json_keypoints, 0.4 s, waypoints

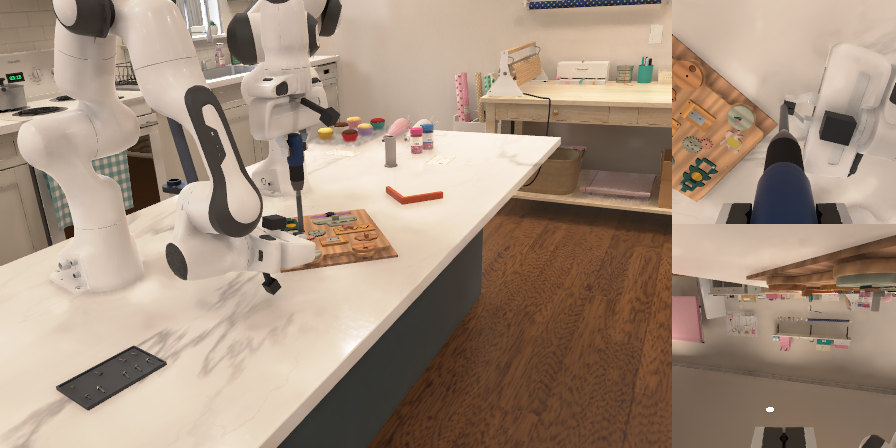R 486 -211 111, 26 95 -15, -96 27 0, 2. L 489 -200 300, 0 0 -100, -8 -100 0, 35. Camera 1167 -1151 567, -50 80 -35, 86 51 -6
{"right": {"points": [454.2, -325.5, 129.0, 496.2, -214.0, 110.8, 475.4, -208.3, 110.7]}, "left": {"points": [488.5, -199.7, 419.5, 486.6, -226.9, 299.6, 491.2, -172.6, 299.5]}}

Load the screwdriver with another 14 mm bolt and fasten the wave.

{"right": {"points": [454.6, -325.5, 129.0, 501.6, -215.4, 111.0, 470.2, -206.8, 110.8]}, "left": {"points": [488.8, -199.6, 419.1, 487.3, -221.9, 299.1, 491.0, -177.4, 299.1]}}
